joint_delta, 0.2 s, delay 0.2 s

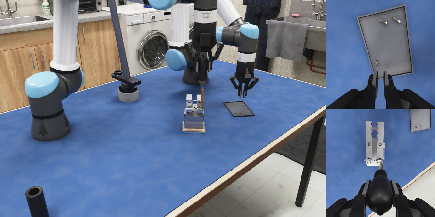R joints 33 11 88 99 88 -102, 463 8 277, -1 3 -100, 71 71 1, 35. L joints -8 -3 139 136 90 124, 427 334 67, 0 0 -100, -75 -66 0, 10. Camera 1119 -760 592, -68 59 -44, 66 75 -1

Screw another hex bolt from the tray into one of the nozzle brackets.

R500500496495500500465
